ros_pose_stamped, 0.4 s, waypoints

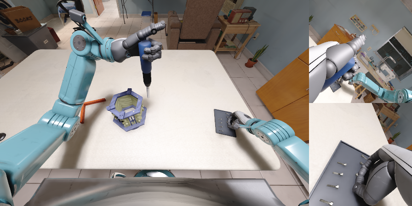R 398 -401 -2, 7 14 -99, 89 -45 0, 0, tips 18 41 105, 19 54 107, 7 45 63. L 401 -4 379, -77 -63 1, -63 77 3, 0, tips 67 -94 80, 22 -45 80, 5 -41 77. Base. Head 0 55. Camera 167 0 525, 57 0 -82, 0 -100 0
right_pose: {position: {x: 0.3984, y: -0.4007, z: -0.0024}, orientation: {x: -0.848, y: -0.524, z: -0.067, w: 0.040}}
right_gripper: {position: 0.0000}
right_thumb: {thumb_x: 0.0178, thumb_y: 0.0410, thumb_z: 0.1052}
right_index: {index_x: 0.0189, index_y: 0.0541, index_z: 0.1070}
right_middle: {middle_x: 0.0067, middle_y: 0.0450, middle_z: 0.0629}
left_pose: {position: {x: 0.4008, y: -0.0044, z: 0.3787}, orientation: {x: 0.248, y: -0.659, z: 0.227, w: 0.672}}
left_gripper: {position: 0.0000}
left_thumb: {thumb_x: 0.0666, thumb_y: -0.0943, thumb_z: 0.0799}
left_index: {index_x: 0.0216, index_y: -0.0454, index_z: 0.0803}
left_middle: {middle_x: 0.0047, middle_y: -0.0406, middle_z: 0.0770}
base: {forward: 0.0000, left: 0.0000, turn_left: 0.000}
head: {pan: 0.002, tilt: 0.961}

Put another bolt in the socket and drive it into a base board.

right_pose: {position: {x: 0.3983, y: -0.4001, z: 0.0016}, orientation: {x: -0.849, y: -0.523, z: -0.066, w: 0.041}}
right_thumb: {thumb_x: 0.0180, thumb_y: 0.0437, thumb_z: 0.1040}
right_index: {index_x: 0.0190, index_y: 0.0513, index_z: 0.1058}
right_middle: {middle_x: 0.0067, middle_y: 0.0446, middle_z: 0.0632}
left_pose: {position: {x: 0.3994, y: -0.0139, z: 0.3892}, orientation: {x: 0.249, y: -0.661, z: 0.227, w: 0.670}}
left_thumb: {thumb_x: 0.0634, thumb_y: -0.0961, thumb_z: 0.0801}
left_index: {index_x: 0.0220, index_y: -0.0459, index_z: 0.0758}
left_middle: {middle_x: 0.0047, middle_y: -0.0415, middle_z: 0.0718}
